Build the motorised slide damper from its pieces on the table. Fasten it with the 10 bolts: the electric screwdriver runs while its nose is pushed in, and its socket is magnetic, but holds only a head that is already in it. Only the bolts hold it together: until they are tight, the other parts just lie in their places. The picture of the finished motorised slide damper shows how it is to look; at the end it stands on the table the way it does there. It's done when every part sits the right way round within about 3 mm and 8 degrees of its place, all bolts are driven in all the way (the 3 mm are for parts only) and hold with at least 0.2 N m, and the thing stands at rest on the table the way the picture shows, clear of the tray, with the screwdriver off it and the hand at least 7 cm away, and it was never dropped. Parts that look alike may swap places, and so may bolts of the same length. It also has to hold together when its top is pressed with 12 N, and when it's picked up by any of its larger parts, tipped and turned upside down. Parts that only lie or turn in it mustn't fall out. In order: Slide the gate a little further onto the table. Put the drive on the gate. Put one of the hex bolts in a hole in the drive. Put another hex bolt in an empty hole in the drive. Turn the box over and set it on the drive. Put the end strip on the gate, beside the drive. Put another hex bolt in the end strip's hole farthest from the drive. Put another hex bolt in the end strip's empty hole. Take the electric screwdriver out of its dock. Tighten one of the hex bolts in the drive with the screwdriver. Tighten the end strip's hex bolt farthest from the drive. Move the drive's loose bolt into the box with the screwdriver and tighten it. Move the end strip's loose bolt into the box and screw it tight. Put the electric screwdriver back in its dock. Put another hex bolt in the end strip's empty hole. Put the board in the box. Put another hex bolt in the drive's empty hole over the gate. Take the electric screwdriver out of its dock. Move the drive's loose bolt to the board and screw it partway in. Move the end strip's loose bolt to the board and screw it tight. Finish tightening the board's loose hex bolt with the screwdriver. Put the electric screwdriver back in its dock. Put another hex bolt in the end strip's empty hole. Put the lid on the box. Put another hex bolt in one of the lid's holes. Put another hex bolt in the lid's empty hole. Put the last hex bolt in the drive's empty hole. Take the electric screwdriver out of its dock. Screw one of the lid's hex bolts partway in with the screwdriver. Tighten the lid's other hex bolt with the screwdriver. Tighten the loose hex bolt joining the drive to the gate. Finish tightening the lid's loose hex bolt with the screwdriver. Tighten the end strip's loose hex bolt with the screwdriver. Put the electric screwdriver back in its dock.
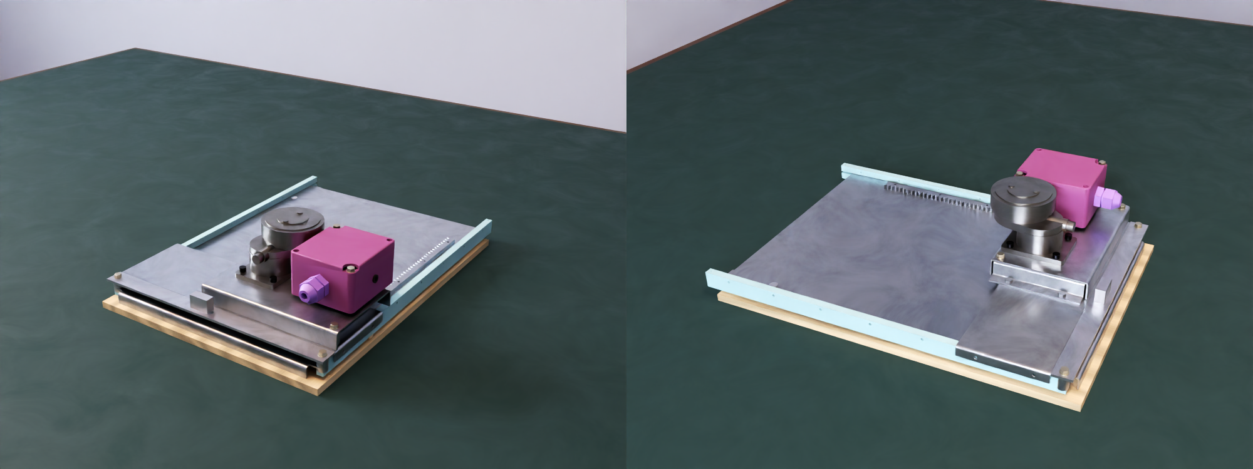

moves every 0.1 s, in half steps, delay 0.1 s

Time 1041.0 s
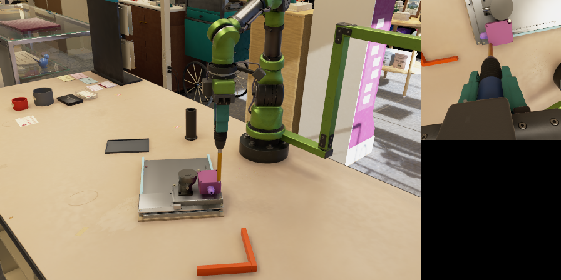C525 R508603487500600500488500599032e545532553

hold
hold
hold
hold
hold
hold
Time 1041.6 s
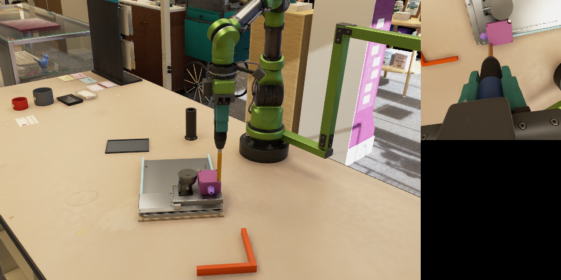C525 R508603487500600500488500599032e545532553

R500504500
R500506500
R500508500
hold
R499506498
R500508500
hold
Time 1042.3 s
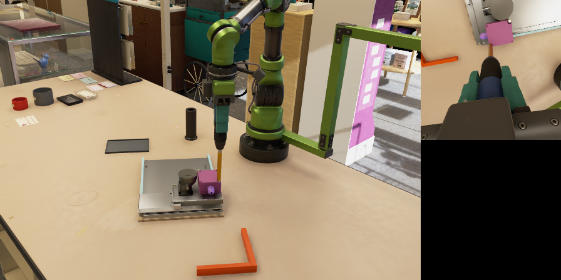C525 R508603486500600501488500599032e545532553

R503506501
R504506501
hold
R502508499
R500508500
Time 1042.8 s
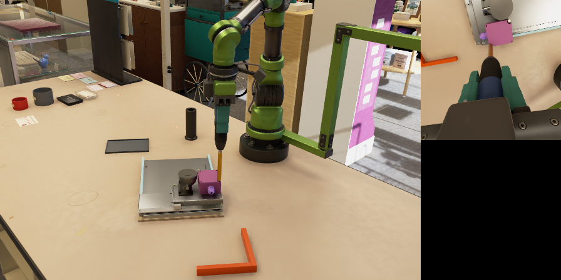C525 R508603487500600500488500599032e545532553

hold
hold
hold
hold
hold
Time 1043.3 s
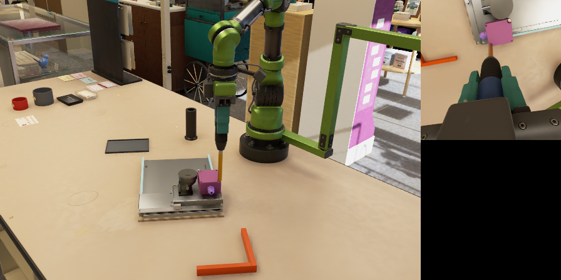C525 R508604487500600501488499599032e545532553

hold
R500506500
hold
hold
hold
